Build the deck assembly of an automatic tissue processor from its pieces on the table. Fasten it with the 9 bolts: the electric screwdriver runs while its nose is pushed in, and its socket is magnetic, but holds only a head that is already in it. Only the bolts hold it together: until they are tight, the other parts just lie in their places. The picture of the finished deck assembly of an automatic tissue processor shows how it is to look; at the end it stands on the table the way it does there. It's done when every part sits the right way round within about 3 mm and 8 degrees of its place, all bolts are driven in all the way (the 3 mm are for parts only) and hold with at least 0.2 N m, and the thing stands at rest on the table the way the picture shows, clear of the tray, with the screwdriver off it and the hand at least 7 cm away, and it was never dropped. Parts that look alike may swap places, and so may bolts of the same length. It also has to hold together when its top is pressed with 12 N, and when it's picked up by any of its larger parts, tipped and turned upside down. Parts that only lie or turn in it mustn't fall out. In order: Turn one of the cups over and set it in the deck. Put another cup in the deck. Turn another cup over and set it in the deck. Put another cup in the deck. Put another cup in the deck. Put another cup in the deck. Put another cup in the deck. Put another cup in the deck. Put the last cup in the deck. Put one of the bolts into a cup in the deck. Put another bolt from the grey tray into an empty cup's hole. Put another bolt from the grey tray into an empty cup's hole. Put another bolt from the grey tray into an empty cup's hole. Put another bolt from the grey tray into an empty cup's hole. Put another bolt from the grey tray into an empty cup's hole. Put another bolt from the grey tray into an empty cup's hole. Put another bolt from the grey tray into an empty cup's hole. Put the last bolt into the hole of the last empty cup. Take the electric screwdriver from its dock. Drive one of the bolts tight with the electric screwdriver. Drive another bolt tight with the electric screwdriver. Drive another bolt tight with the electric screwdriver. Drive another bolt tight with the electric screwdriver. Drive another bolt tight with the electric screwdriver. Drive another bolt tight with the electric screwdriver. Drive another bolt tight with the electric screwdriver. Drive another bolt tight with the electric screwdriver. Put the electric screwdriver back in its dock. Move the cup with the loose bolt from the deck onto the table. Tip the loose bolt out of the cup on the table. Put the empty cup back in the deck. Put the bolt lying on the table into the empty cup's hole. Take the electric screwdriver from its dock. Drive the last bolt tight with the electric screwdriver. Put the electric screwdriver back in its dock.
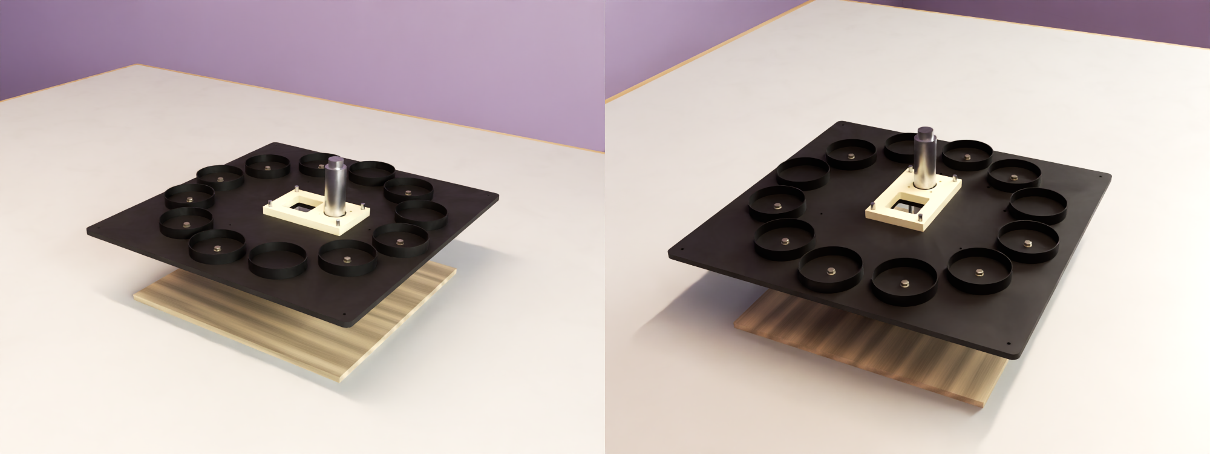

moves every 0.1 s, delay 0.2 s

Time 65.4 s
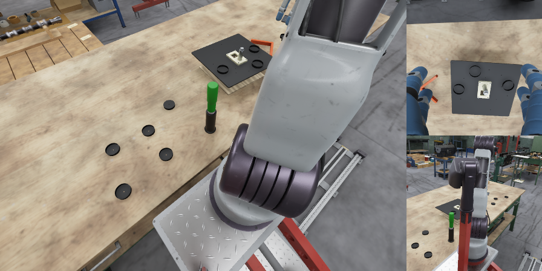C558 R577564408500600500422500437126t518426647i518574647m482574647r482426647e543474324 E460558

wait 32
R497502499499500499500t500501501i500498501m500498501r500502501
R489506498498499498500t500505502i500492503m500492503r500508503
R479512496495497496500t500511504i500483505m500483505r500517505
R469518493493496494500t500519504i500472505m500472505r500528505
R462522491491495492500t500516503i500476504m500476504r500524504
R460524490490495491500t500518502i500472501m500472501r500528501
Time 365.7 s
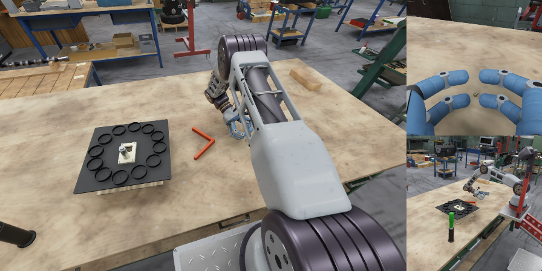C548 R550646379554545428420500440011t518486631i518514630m482514630r482487631e525548361 E484548

R503500497518517509500t500505497i500493496m500493496r500508496
R502501496519517508500t500506496i500491495m500491495r500510495
R502502495520516507500t500504498i500494497m500494497r500507497
R501502495520516506500t500497502i500504503m500504503r500496503
R500503495520517505500t500497503i500505504m500504504
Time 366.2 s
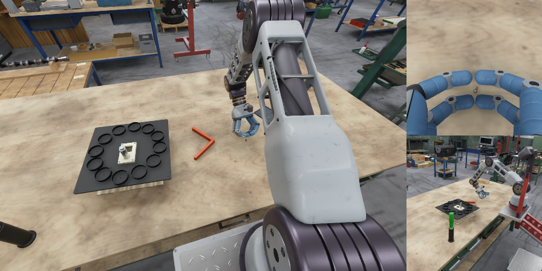C548 R551647378522574437405500468000t518491628i518507627m482507627r482493627e538529355 E484548

R500502495520517504500
R499503495520516502500r500498501
R499504495520516501500i500500501
R499503496519514500500
R499501497514511500500
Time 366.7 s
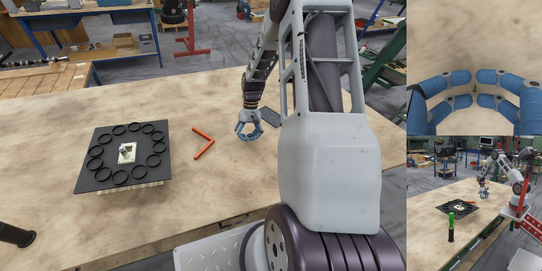C548 R550649376501594465400500497005t518489630i518510630m482510630r482490630e545512345 E484548

R498501499509507500500
hold
R500500500
hold
hold
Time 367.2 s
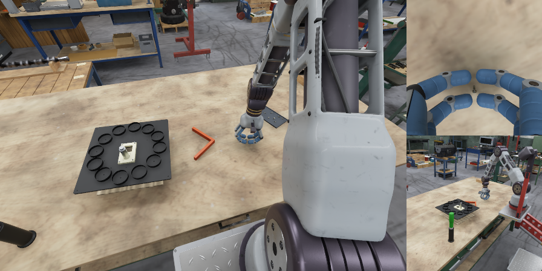C548 R550650375497599486401499515005t518489630i518510631m482511631r482490630e547504340 E484548

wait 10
R500501499
R500501497
R499502495500499499500
R499502495
R499503496
R500504496
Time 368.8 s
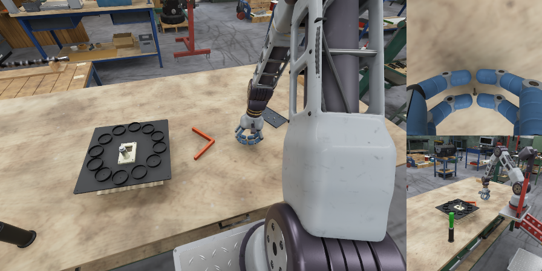C548 R549650374498599486401500514005t518489630i518510631m482511631r482490630e547504340 E484548

R500505497
R500504499
R500503500
R500502500
R500502500
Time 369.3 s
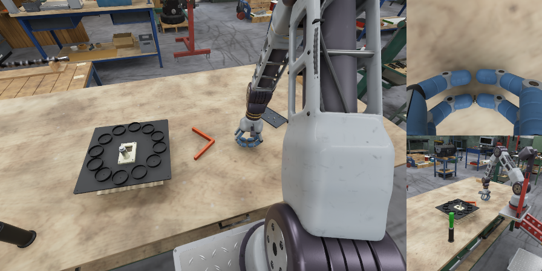C548 R549653372498599486401500514005t518489630i518510631m482511631r482490630e547505340 E484548

hold
R500502500
hold
R500502500
R500500500
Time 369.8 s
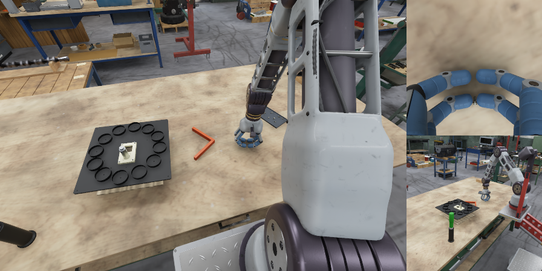C548 R549653372498599486401500514005t518489630i518510631m482511631r482490630e547506341 E484548

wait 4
Rm500499500
R500500500
R500499501499501500500
R500498501t500503500i500496499m500497500r500503500
Rt500505500i500495499m500495500r500504500
Ri500495500r500505500
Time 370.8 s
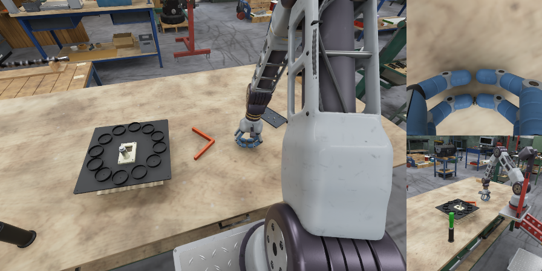C548 R549653372498599486401500514005t518489630i518510631m482510630r482490630e547506341 E484548

Rt500504500i500496500m500496500r500505500
Rt500501499i500497499m500497499r500503499
Ri500497498m500497498r500503498
hold
hold
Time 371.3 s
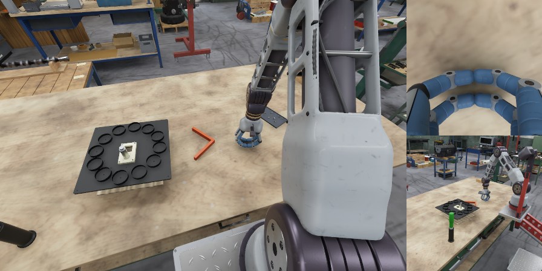C548 R549653373498599486401500515000t518493631i518506631m482507632r482493631e547506341 E484548

hold
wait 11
R499497500500502499500
R499493500500505499500
R496493501500513497500
R494496503500521494500
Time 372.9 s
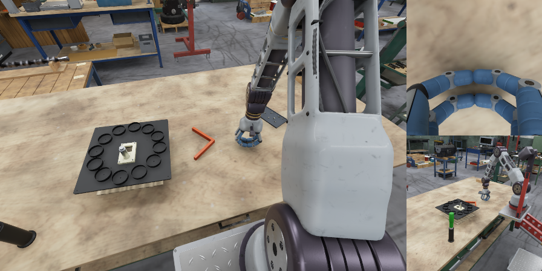C548 R549652373499599486401501517000t518493630i518506630m482507631r482493631e546505341 E484548

R493499504499526493500
R494499505498528493500
R494500506497528493500
R494501506497528494500
R494502506496528494500
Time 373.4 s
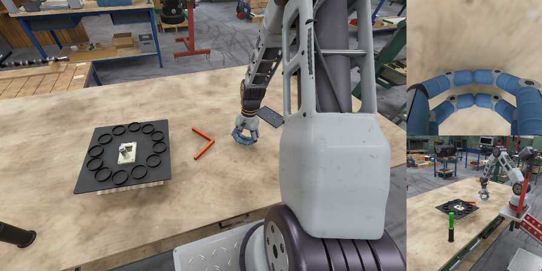C548 R546651374503599483417512555000t518493630i518506630m482507631r482493631e543505341 E484548

R494501506496528494500
R495501507495527495500
R497501507495526496500
R498501506496521497500
R498500504497515498500
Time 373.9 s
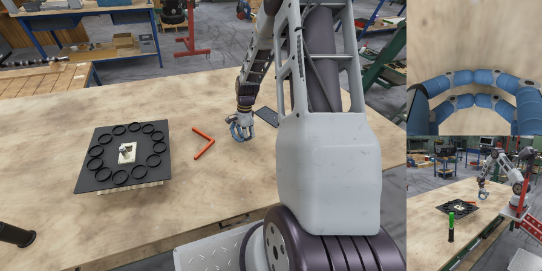C548 R543651378502596474456524587000t518493630i518506630m482507631r482493631e541509344 E484548

R499501502498508499500
hold
hold
hold
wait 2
R500501500i500498499r500502498
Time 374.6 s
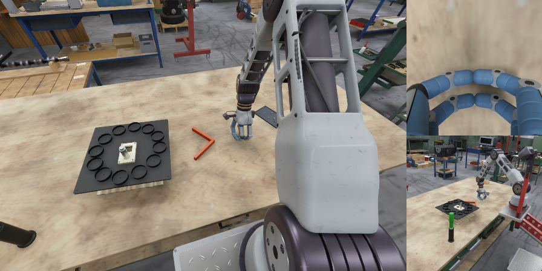C548 R543651379499595470474529592000t518493630i518506630m482507631r482493631e542512346 E484548

R500503500m500498498
R500503500i500499499r500502499
R500502500r500502499
R500502500m500498499
R500502500
R500502500
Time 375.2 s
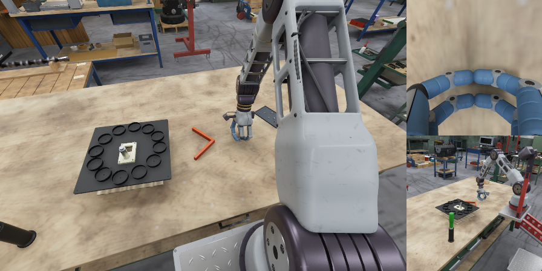C548 R543652379499595470474529592000t518493630i518506630m482507630r482493630e542513347 E484548

R500500500
hold
hold
hold
hold
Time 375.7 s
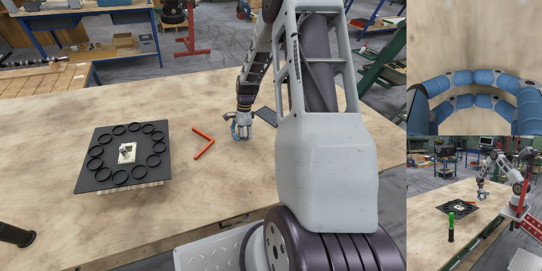C548 R543653379499595470474529592000t518493630i518506630m482506631r482493631e542513347 E484548

Rt500500499r500501499
Rt500499500i500501500m500500499r500500499
Rt500497500i500503500m500503500r500498500
Ri500505500m500504500r500497500
Rt500498500
Rm500504500
Rt500498500i500502500m500505501r500498500
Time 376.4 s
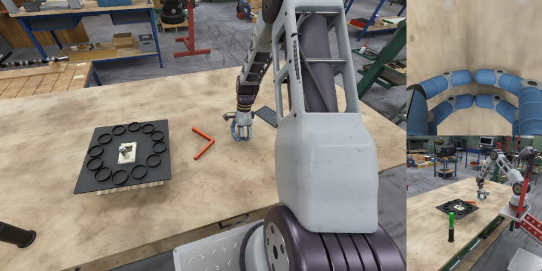C548 R543653379499595470474529592003t518490630i518509630m482508630r482491630e542513347 E484548

R500500500t500496500i500503500m500507501r500496500
Rm500507501
R500500500m500506501
hold
R500500500
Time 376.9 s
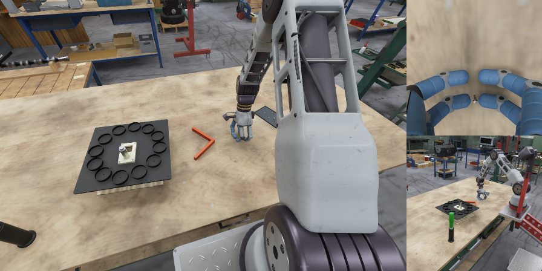C548 R543652379499595470474529592011t518486630i518513630m482514630r482486630e542513347 E484548

R500499500
Rm500502501
Rm500499500
Rm500498500
Rm500497500
hold
R500499500500500502500
R500498500500500506500
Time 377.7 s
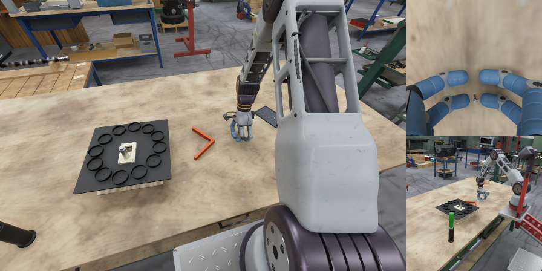C548 R543652379499595470474529592012t518486630i518514630m482515631r482486630e542513347 E484548

R502496500500500512500
R504496500499501518500
R504496500499502523500
R504497501499502525500
R505497501499502525500
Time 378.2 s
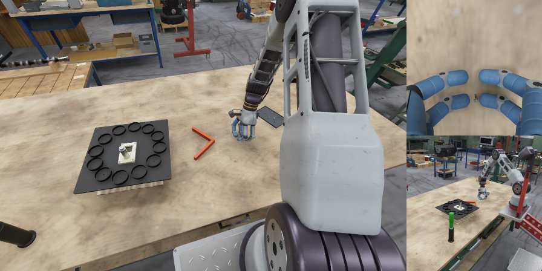C548 R543651379479593470469523592012t518486630i518514630m482514631r482486630e548513346 E484548

R505498501498503525500
R505498502498504525500
R505498502498504525500
R506499501498504525500
R506500500497505525500
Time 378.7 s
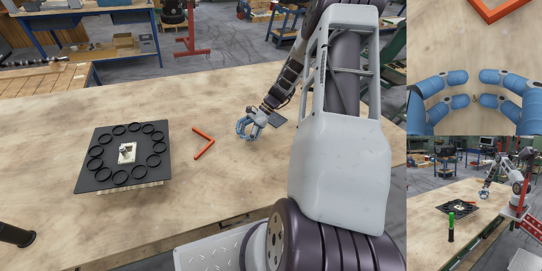C548 R544648380439574470467510594012t518486630i518514630m482514631r482486630e565522348 E484548

R506500500496505525500
R505500501496505524500
R505500501496505522500
R504500500497504517500
R502501500498503510500
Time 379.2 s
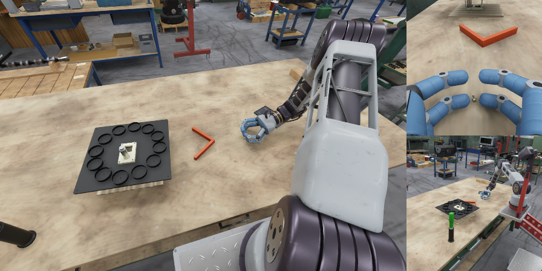C548 R546647380411539474472501596012t518486630i518514630m482514631r482486630e580540351 E484548

R500501500499501505500
hold
hold
hold
hold
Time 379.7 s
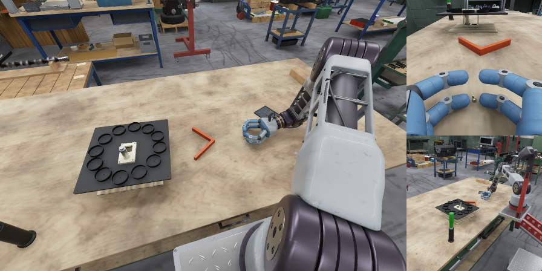C548 R547647380406526476475499597012t518486630i518514630m482514631r482486630e585550352 E484548

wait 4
R500498500500495500500
R500498500500490500500
R500499501500487500500
R501500501500487500500
R501501501500491500500
hold
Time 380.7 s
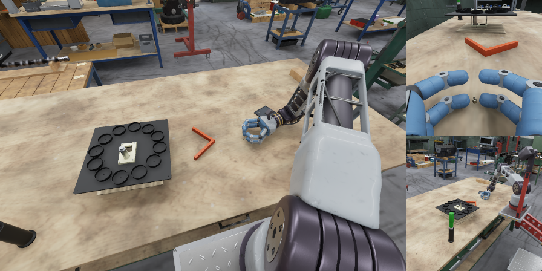C548 R547646380410526465464499593012t518486630i518514630m482514631r482486630e582552354 E484548

hold
hold
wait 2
R499502499500501500500
R499503499
R500503499500501500500
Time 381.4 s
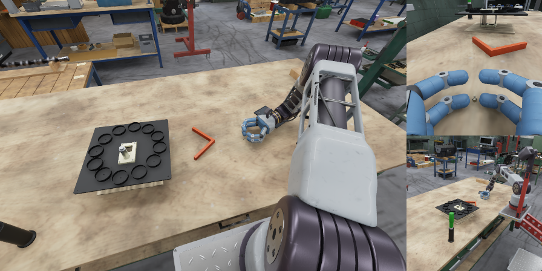C548 R548646380413526458457499590012t518486630i518514630m482514631r482486630e580554355 E484548

R500503500
hold
R500502500
hold
R500502500
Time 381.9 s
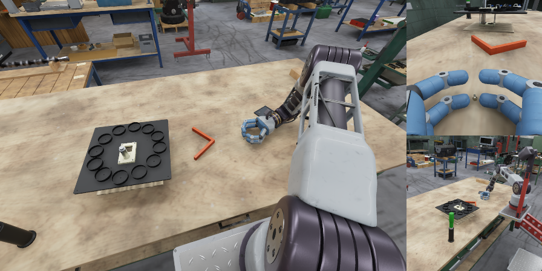C548 R547648380412526459458499591012t518486630i518514630m482514631r482486630e581555355 E484548

R500500500
hold
hold
hold
hold
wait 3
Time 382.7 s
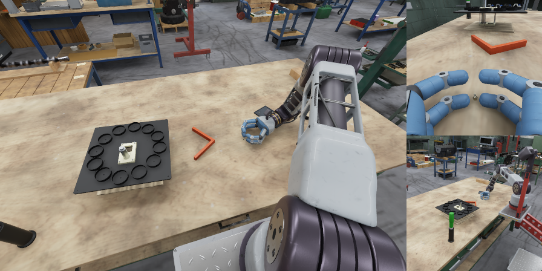C548 R547648380412526459458499591012t518486630i518514630m482514631r482486630e581555355 E484548

hold
hold
R500500500499500501500r500500501
R501500501499500502500m500500499
R501501501499500502500
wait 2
Rm500500501r500501499
hold
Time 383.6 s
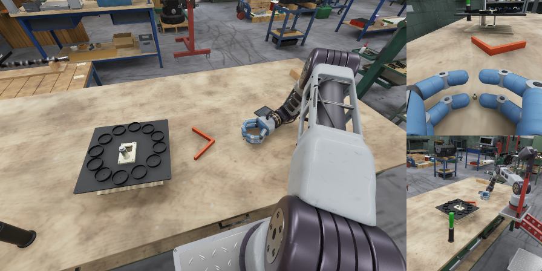C548 R548648380412523459458499591012t518486630i518514630m482514630r482486631e581557355 E484548

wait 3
Rm500499500r500501499
Rt500504500i500496500m500496500r500505500
Rt500505500i500495500m500495500
Rm500495500r500505500
Rt500504500i500495500m500494499r500506499
Rt500503500i500495500m500494499r500506499
Rt500503500i500495500r500506499
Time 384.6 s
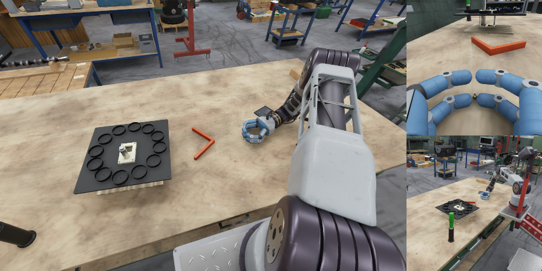C548 R548648380412523459458500591003t518490630i518509630m482510631r482489631e581557355 E484548

Rt500504500m500496500
Rt500500499i500498499m500497498r500503498
Rt500502498i500495496m500494496r500506496
Rt500503496i500492494m500491494r500509494
hold
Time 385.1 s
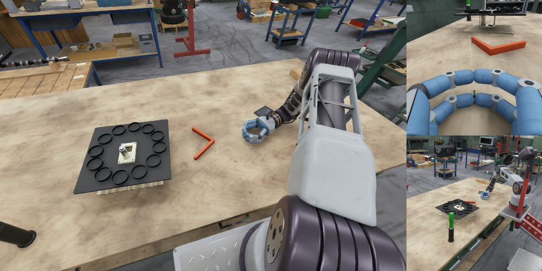C548 R548648380412523459458499591000t518493631i518506631m482508632r482492632e581557355 E484548

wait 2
Ri500494497m500492495
Rt501502499i500496498m500493496r500507496
Ri500497498m500494496
Rt500501500i500497499m500495497r500506497
Ri500498499r500505497
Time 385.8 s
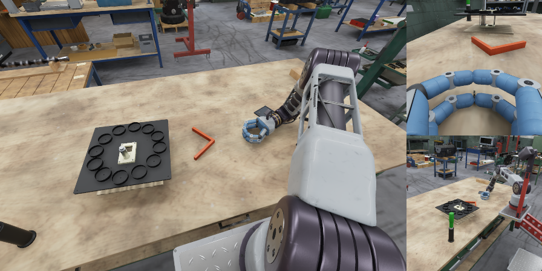C548 R548648380412523459458499591000t518493629i518505629m482508631r482492631e581557355 E484548

hold
Rm500496497
hold
hold
Ri500498499m500496498
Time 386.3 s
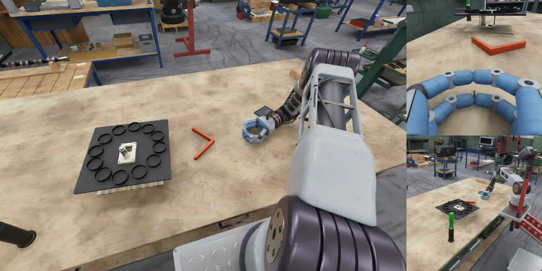C548 R548648380412523459458499591000t518492630i518505630m482508631r482492631e581557355 E484548

hold
Rt500501500i500499499r500504498
Rt500498500i500502500m500500499r500501499
Rt500495500i500506500m500504499r500496499
Rt500494500i500508500m500506499r500494499
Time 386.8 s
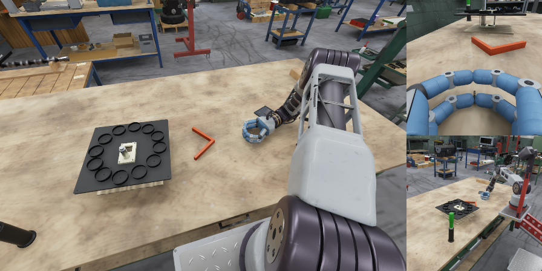C548 R548648380412523459458500591000t518492630i518505630m482508631r482492631e581557355 E484548

Rm500506501r500494500
Rm500506501r500494501
R500500500
Rm500504501r500496501
hold
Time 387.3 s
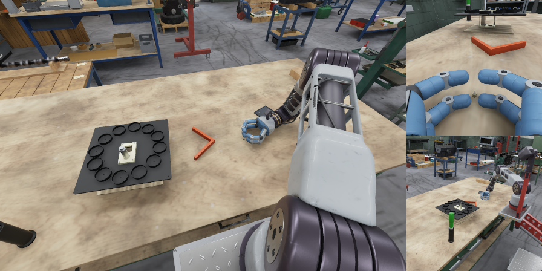C548 R548648380412523459458499591011t518486630i518513630m482513630r482487630e581557355 E484548

hold
Rm500501500
Rr500499500
Rm500499500r500500501
hold
Rr500501500
hold
Rm500499500
Rr500501500
Rm500498500
R498497499501502499500
R497495498501503497500r500501500
R498495498
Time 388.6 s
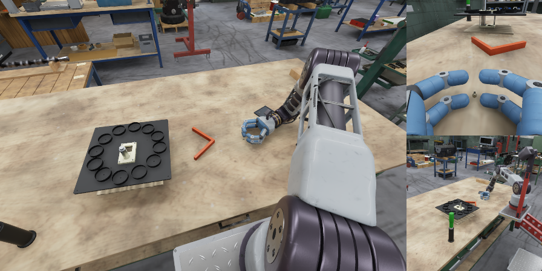C548 R548648380412523459458499591012t518486630i518514630m482515631r482485631e581557355 E484548

hold
hold
Rm500501500
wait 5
R499502500501500499500
R499503500501499499500
